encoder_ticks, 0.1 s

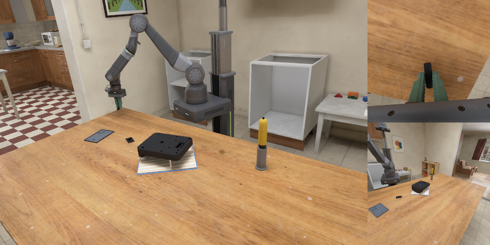R joints 31 50 85 0 44 -72, 475 -324 68, 1 0 -100, 65 -76 1, 12. Torso joints 449. Base. Camera 919 1320 630, -45 -80 -40, -85 52 -8
2399,2619,3014,2049,2552,1230,12,449,0,0,2048

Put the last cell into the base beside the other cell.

2346,2567,3069,2049,2549,1290,9,449,0,0,2048
